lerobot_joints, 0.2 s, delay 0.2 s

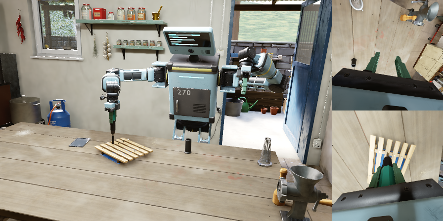R joints 106 69 -92 99 -92 86 123, 466 -428 202, -1 -1 -100, -100 7 1, 29. L joints 108 63 -53 117 -94 107 140, 456 331 441, 42 0 -91, 91 0 42, 44. Torso joints 467. Base. Camera 1877 246 691, -94 -22 -26, -24 97 3
{"right_j1.pos": 105.7, "right_j2.pos": 68.9, "right_j3.pos": -92.4, "right_j4.pos": 98.5, "right_j5.pos": -92.1, "right_j6.pos": 85.7, "right_j7.pos": 123.4, "right_grip.pos": 27, "left_j1.pos": 107.7, "left_j2.pos": 62.9, "left_j3.pos": -53.3, "left_j4.pos": 117.4, "left_j5.pos": -94.2, "left_j6.pos": 106.8, "left_j7.pos": 140.0, "left_grip.pos": 40, "t1.pos": 467.0, "forward.pos": 0.0, "left.pos": 0.0, "turn_left.pos": 0.0}

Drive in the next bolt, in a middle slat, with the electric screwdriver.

{"right_j1.pos": 104.9, "right_j2.pos": 69.3, "right_j3.pos": -92.6, "right_j4.pos": 98.5, "right_j5.pos": -92.1, "right_j6.pos": 83.9, "right_j7.pos": 123.1, "right_grip.pos": 0, "left_j1.pos": 107.9, "left_j2.pos": 62.8, "left_j3.pos": -53.3, "left_j4.pos": 117.3, "left_j5.pos": -94.2, "left_j6.pos": 107.0, "left_j7.pos": 140.1, "left_grip.pos": 40, "t1.pos": 466.5, "forward.pos": -0.1, "left.pos": 0.0, "turn_left.pos": 0.0}
